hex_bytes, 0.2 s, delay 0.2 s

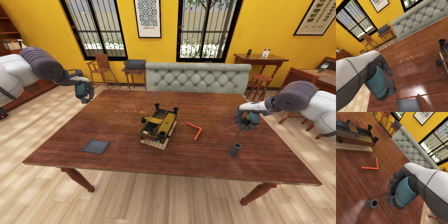R 405 424 430, 12 99 -3, -30 7 95, 22, tips 22 31 152, 34 73 153, 8 74 154. L -429 329 523, 0 100 0, 17 0 -98, 1, tips 24 -43 133, 27 -74 135, 9 -55 93. Base. Head 0 38. Camera 664, 0 62 79, 100 0 0

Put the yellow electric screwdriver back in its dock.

7F47DB87C80C803817EFF800800800800800800800800800800800800800800800FD2800800800800800800800800800800800800800800
